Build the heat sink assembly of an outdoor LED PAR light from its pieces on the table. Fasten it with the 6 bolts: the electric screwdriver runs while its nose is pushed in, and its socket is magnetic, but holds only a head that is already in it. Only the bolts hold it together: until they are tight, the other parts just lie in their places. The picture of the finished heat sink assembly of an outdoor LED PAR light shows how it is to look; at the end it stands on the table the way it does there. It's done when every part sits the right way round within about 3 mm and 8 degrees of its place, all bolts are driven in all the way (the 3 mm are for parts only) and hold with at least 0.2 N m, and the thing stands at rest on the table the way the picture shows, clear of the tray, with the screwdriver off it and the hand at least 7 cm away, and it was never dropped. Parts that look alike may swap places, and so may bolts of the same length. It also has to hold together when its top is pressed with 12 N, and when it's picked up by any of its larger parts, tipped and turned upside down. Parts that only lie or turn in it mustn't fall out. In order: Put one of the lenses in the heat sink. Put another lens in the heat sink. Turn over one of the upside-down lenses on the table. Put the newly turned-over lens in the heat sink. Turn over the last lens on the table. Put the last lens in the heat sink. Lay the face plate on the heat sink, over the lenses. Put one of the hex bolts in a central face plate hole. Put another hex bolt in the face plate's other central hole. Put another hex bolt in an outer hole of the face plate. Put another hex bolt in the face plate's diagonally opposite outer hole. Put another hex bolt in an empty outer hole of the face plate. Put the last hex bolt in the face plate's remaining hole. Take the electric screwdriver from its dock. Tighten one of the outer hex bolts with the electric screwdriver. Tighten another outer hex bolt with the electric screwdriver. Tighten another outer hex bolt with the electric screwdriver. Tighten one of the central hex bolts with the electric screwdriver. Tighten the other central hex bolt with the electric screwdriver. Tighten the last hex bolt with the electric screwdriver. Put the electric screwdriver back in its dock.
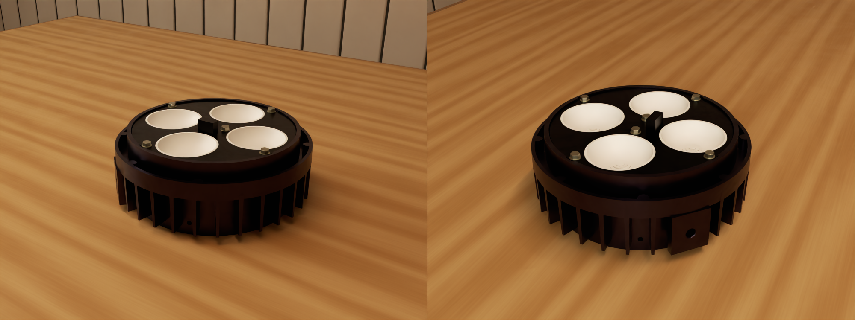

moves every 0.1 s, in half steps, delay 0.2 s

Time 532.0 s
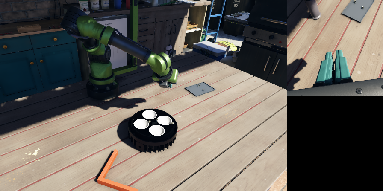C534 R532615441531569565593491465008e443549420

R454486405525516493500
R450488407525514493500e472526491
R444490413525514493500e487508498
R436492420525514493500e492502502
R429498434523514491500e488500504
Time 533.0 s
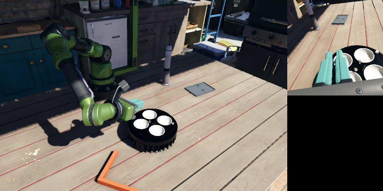C534 R501615402558532575579500439008e431558416

R493538500500500500500
R497526501e510506492
R500514500
hold
R500500500
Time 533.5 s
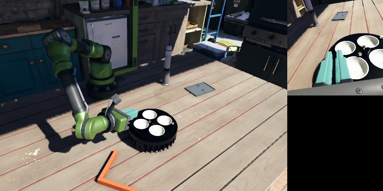C534 R499624402559531575579500438008e433561414

hold
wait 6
R499504502
R496508502e507496500
R496510502
R500508500e511496498
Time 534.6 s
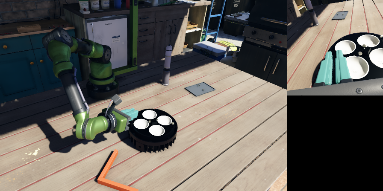C534 R498625402559531575579500438008e434561414

R502508501
R502506501
R502506501
hold
R500502500
